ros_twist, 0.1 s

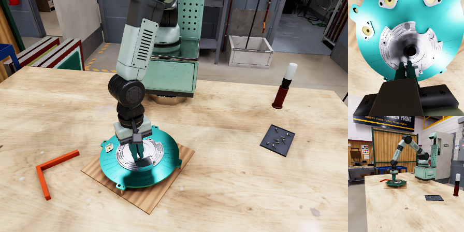R 467 -39 77, 7 7 -100, -57 82 1, 8. Camera 916 107 600, -78 -6 -62, -11 99 3

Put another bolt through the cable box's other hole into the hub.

twist: {linear: {x: 0.000, y: 0.000, z: 0.000}, angular: {x: 0.00, y: 0.00, z: 0.00}}
gripper: {position: 0.000}
